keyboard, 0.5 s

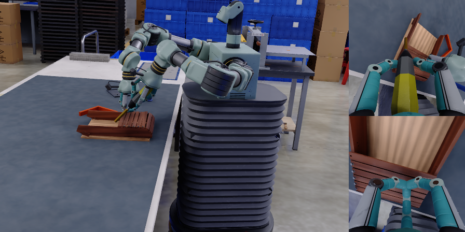R -178 579 1682, 0 99 -10, 26 10 96, 0, tips 0 -6 132, 5 3 132, -6 3 131. L -122 469 1521, -48 86 19, -73 -51 46, 27, tips 0 23 147, 16 -19 147, -17 -5 145. Base. Camera 652, 2 33 94, 100 -5 0

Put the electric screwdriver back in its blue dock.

L> r15 w1 l5 x15
